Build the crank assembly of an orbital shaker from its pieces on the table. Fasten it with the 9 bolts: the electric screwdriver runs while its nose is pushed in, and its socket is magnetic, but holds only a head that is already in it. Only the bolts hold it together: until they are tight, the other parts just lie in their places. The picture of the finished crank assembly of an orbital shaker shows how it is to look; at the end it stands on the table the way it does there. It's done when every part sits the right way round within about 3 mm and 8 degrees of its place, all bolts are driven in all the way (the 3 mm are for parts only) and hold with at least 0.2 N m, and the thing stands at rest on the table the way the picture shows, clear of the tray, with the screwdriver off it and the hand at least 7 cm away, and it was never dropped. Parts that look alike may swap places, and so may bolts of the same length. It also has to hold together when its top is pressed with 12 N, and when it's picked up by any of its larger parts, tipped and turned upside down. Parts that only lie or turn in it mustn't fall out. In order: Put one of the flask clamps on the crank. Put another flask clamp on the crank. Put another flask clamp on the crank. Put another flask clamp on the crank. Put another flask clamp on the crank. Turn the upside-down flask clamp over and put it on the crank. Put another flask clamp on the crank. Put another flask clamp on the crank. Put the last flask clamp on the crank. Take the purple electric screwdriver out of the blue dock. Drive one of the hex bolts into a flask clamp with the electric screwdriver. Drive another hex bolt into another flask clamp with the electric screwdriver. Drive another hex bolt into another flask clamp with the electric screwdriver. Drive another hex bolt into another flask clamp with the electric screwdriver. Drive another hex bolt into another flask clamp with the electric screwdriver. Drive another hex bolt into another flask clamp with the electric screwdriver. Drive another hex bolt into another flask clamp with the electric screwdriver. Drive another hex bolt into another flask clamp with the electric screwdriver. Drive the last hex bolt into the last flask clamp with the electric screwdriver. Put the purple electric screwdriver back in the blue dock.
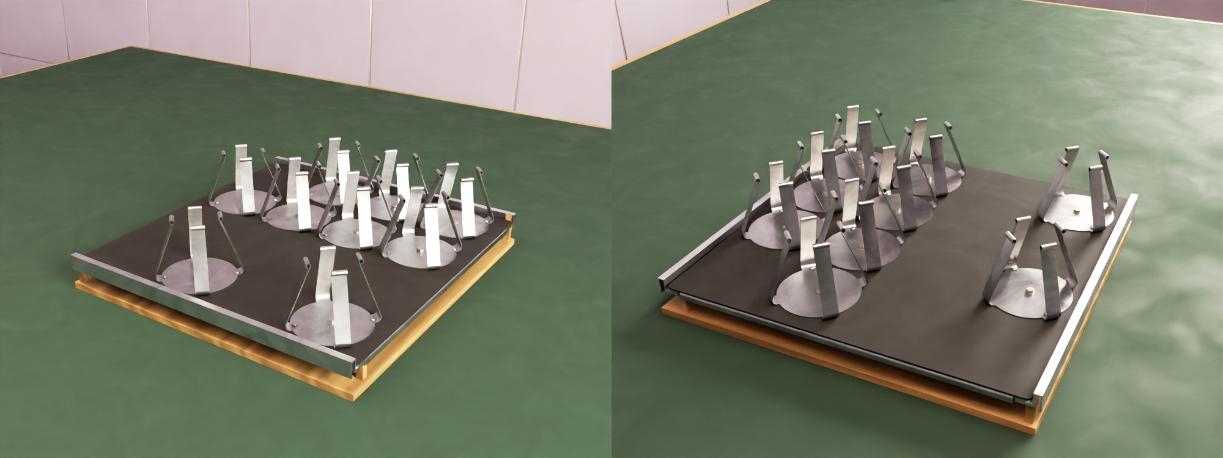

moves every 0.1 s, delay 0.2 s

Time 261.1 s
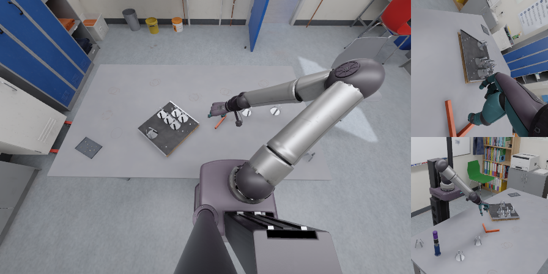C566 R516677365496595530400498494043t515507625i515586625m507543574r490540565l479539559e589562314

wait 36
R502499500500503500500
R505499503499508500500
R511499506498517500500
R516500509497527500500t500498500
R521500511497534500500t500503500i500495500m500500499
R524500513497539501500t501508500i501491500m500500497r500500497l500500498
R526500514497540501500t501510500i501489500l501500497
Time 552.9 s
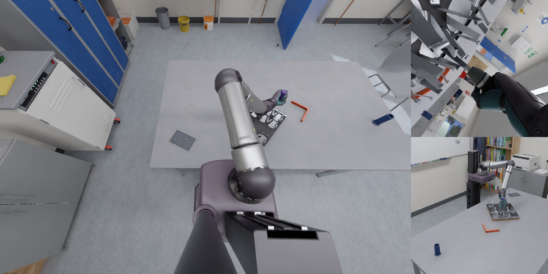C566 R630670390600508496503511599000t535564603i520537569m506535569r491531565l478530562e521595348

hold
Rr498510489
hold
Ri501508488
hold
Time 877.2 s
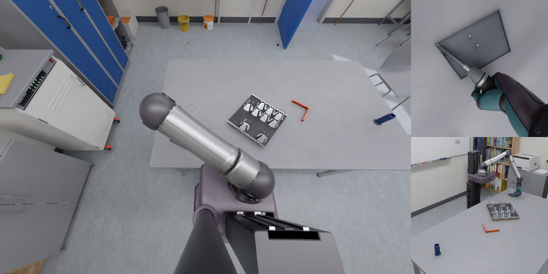C566 R488702358582557504444580520000t535564602i520538568m505536568r491532564l478531561e469577304

R500492507l500508487
R501494506501501498500r499510493
hold
R501498502
hold
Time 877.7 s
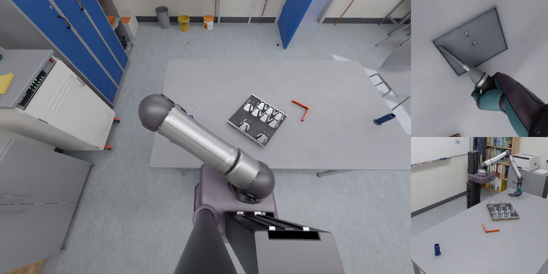C566 R488700360584554504446581522000t535564602i520538568m505536568r491532564l478531561e468577303

Ri500507489
Rr499510492
hold
Rm500508493
hold
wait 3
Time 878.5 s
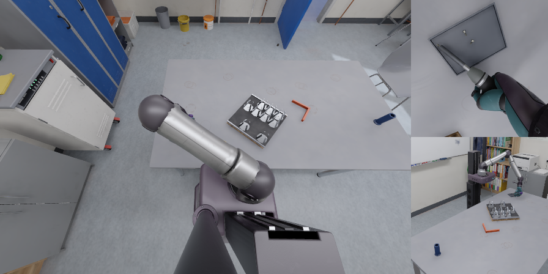C566 R489700361584554504447582522000t535564602i520538568m505536568r491532564l478531561e468578303

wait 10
Ri501506489
hold
hold
Rr499510492
hold
Rm500509493
Rl501509488
hold
hold
hold
hold
hold
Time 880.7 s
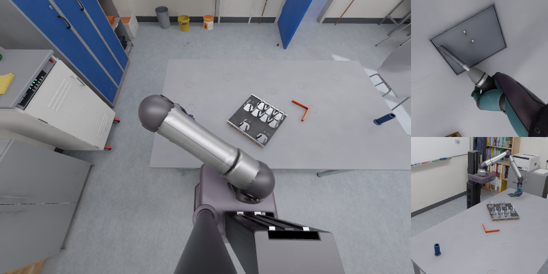C566 R489700361584554504447582522000t535564602i520538568m506536568r491532564l478531561e468578303

hold
hold
hold
hold
hold
Rl500508488
hold
hold
hold
Ri500507489
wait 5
R501495500499499501500
R502489501500498501500
R507481508501494501500
R514473516503488501500
R523468525505480501500
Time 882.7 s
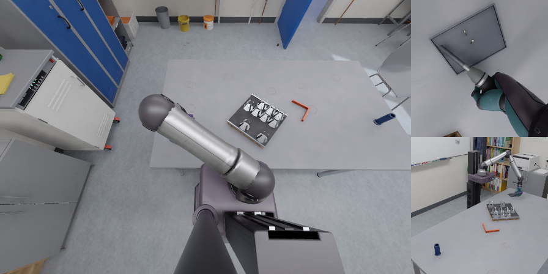C566 R489699361584554505447582522000t535564602i520538568m506536568r491532564l478531561e468577303

R533467531507473502500
R540465533511468504500
R544463531514465506500
R547461525516464509500
R548459518518464511500
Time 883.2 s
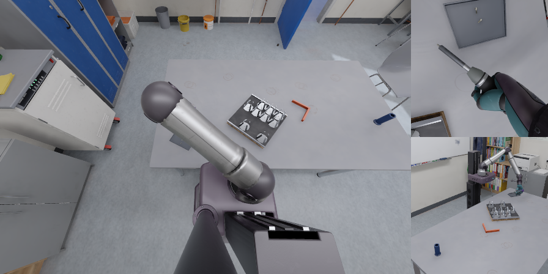C566 R498688372578554531441580512000t535564602i520538568m506536568r491532564l478531561e476565304

R551459511519465514500
R553459504520466517500r498509491e587460522
R556460498520467520500
R557462494519468523500
R558464490517469526500r499510493
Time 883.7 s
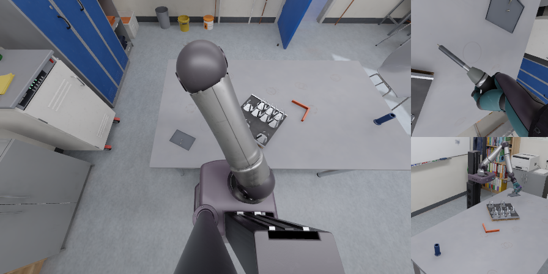C566 R517672382544548576427569498000t535564602i520538568m506536568r491532563l478531561e502546309

R560465488515470528500i501506489
R562467486513471530500
R565469486511472530500
R564475486509474529500r498510495
R559483488507477527500
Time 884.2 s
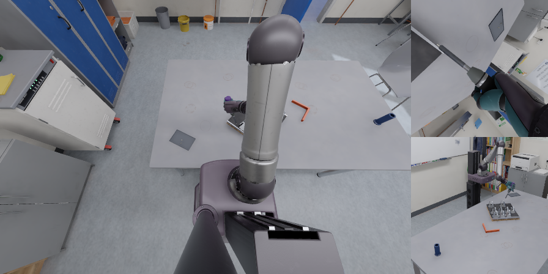C566 R537657380492532594413544478000t535564602i520538567m506536567r491531561l478531560e536544319

R548496491505482522500i500506489
R533511495503488515500m499509494r499511495e550540516
R519525497501493509500r499511496e542534510
R509534499
R504535499500499501500e523528508
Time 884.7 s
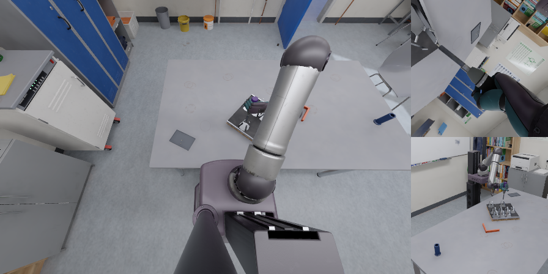C566 R557651375456513589412516455000t535564602i520538567m506536567r491532561l478531560e562559329

R501530499
R500520498
Rr499511496
hold
hold
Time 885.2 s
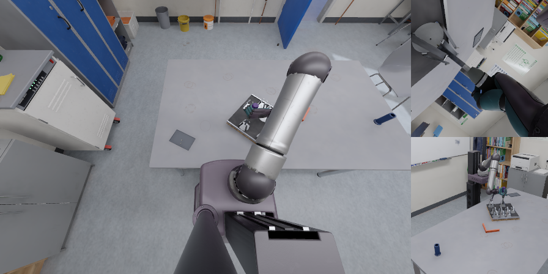C566 R559663375453510588413513452000t535564602i520538567m505536567r491532562l478531560e573570332

R500500499499500499500r498511497
hold
Rm500509495
Rl501508488
hold
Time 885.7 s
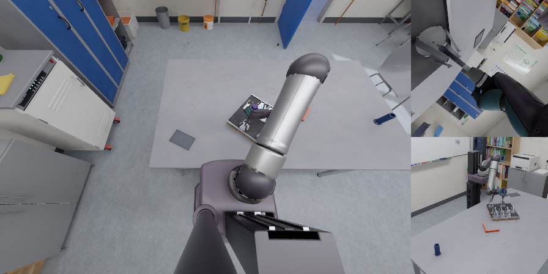C566 R559664375453511588413514452000t535564602i520538567m505536567r491532562l478531560e573571333

hold
hold
Rm500508494
hold
hold
hold
Rl500508488
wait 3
R499499499
R498500500
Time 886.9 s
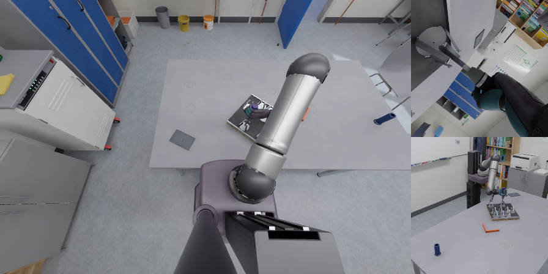C566 R559664375453511588413514452000t535564602i520538567m506536567r491532562l478531560e573571333

R497502500r499512497
R497504500
R498505500
R499504500l499510487
R500503500
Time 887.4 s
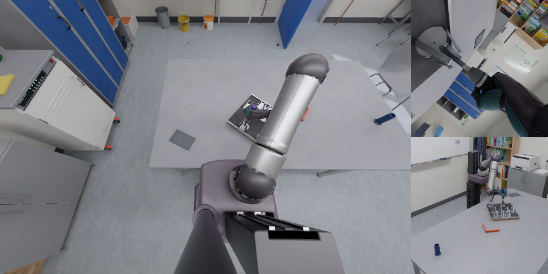C566 R559665375453511588413514452000t535564602i520538567m506536567r491532563l478531560e573571333

R501501500
R501500500r499511496
R500500501m499508494
hold
R498499499
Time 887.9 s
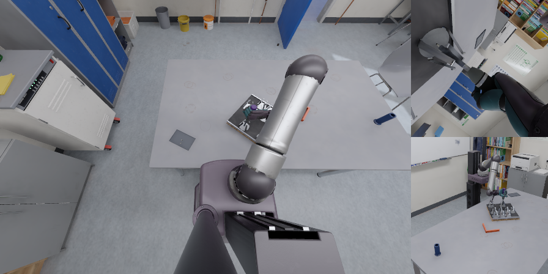C566 R559666375453511588413514452000t535564602i520538567m506536567r491532563l478531560e573573334

hold
hold
R500499497
hold
R501499498
